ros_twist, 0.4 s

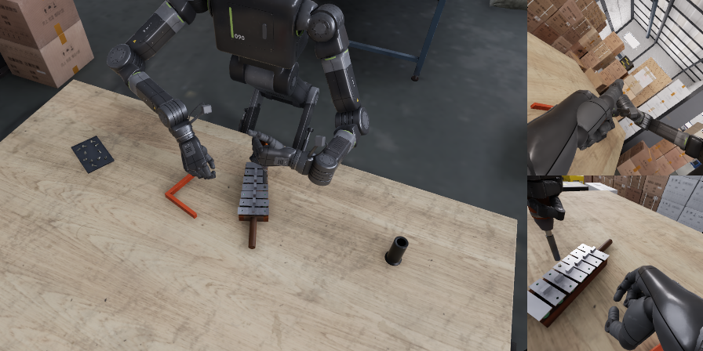R 449 38 69, -24 39 -89, 85 52 -1, 2, tips 18 35 106, 18 59 108, 6 44 72, -10 40 65, -21 40 58. L 382 153 234, -57 -82 8, -82 56 -9, 0, tips 66 -95 79, 21 -37 72, 5 -34 67, -11 -33 66, -30 -50 75. Base. Camera 1167 517 1083, -58 -25 -77, -40 91 1

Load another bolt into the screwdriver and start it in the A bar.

right_twist: {linear: {x: 0.024, y: -0.232, z: 0.005}, angular: {x: -0.07, y: -0.05, z: -0.64}}
right_gripper: {position: 0.003}
right_thumb: {thumb_x: 0.000, thumb_y: 0.000, thumb_z: 0.000}
right_index: {index_x: 0.000, index_y: 0.000, index_z: 0.000}
right_middle: {middle_x: 0.001, middle_y: -0.003, middle_z: 0.005}
right_ring: {ring_x: 0.000, ring_y: 0.000, ring_z: 0.002}
right_little: {little_x: -0.001, little_y: 0.000, little_z: 0.002}
left_twist: {linear: {x: 0.000, y: -0.001, z: 0.000}, angular: {x: 0.00, y: 0.00, z: 0.00}}
left_gripper: {position: 0.000}
left_thumb: {thumb_x: 0.000, thumb_y: 0.000, thumb_z: 0.000}
left_index: {index_x: 0.000, index_y: 0.000, index_z: 0.000}
left_middle: {middle_x: 0.000, middle_y: 0.000, middle_z: 0.000}
left_ring: {ring_x: 0.000, ring_y: 0.000, ring_z: 0.000}
left_little: {little_x: 0.000, little_y: 0.000, little_z: 0.000}
cmd_vel: {linear: {x: 0.000, y: 0.000}, angular: {z: 0.000}}
